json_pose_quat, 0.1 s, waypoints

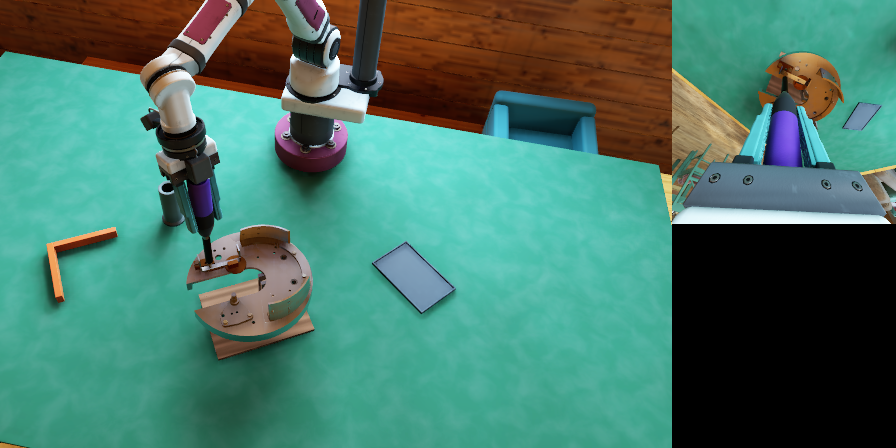R 464 -89 255, 13 16 -98, -77 63 0, 35. Camera 1067 175 1042, -63 -6 -77, -18 98 7
{"arm": {"position": [0.464, -0.089, 0.255], "rotation": [0.095, -0.427, 0.898, 0.043], "gripper": 0.035}}

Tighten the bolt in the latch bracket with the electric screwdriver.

{"arm": {"position": [0.460, -0.094, 0.255], "rotation": [0.096, -0.425, 0.899, 0.042], "gripper": 0.000}}
